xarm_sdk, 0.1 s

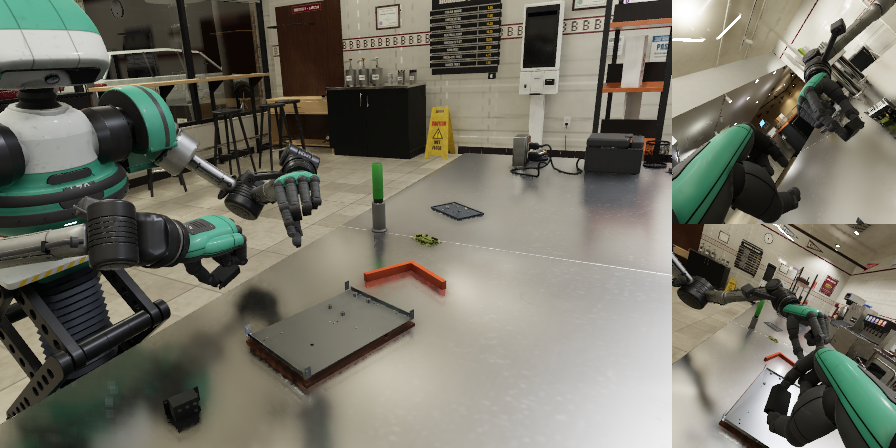R 539 -29 195, -19 45 -87, 16 89 42, 16, tips 16 25 124, 16 68 125, 7 45 63, -10 43 56, -22 42 51. L 591 79 221, 45 -50 -74, -33 67 -66, 16, tips 15 -25 124, 15 -69 126, 7 -43 74, -10 -40 66, -21 -40 59. Base. Camera 1054 -490 484, -52 79 -32, 84 54 -6
right.set_servo_cartesian([539.1, -29.3, 194.7, 154.3, -13.9, 176.4])
right.set_gripper_position(143)
right.move_thumb(16.0, 25.4, 124.0)
right.move_index(15.6, 68.4, 125.0)
right.move_middle(6.8, 44.7, 62.7)
right.move_ring(-10.0, 43.2, 55.9)
right.move_little(-22.0, 41.9, 50.8)
left.set_servo_cartesian([591.3, 79.5, 221.3, -138.2, 7.9, -146.6])
left.set_gripper_position(139)
left.move_thumb(15.2, -25.4, 124.0)
left.move_index(15.0, -69.0, 125.7)
left.move_middle(6.6, -43.1, 74.4)
left.move_ring(-9.6, -40.5, 65.7)
left.move_little(-21.2, -39.6, 59.1)
base.move(0.0, 0.0, 0.0)

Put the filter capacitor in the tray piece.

right.set_servo_cartesian([570.1, 0.2, 196.9, 155.1, -22.5, 163.0])
right.set_gripper_position(6)
right.move_thumb(16.7, 40.4, 120.4)
right.move_index(17.0, 53.3, 121.0)
right.move_middle(6.8, 44.4, 63.3)
right.move_ring(-10.1, 42.8, 56.1)
right.move_little(-21.3, 41.1, 51.5)
left.set_servo_cartesian([590.9, 79.8, 221.5, -137.9, 8.0, -146.7])
left.set_gripper_position(135)
left.move_thumb(15.1, -25.3, 123.9)
left.move_index(15.2, -68.9, 124.9)
left.move_middle(6.5, -43.3, 73.9)
left.move_ring(-10.4, -40.3, 65.6)
left.move_little(-21.0, -39.5, 59.1)
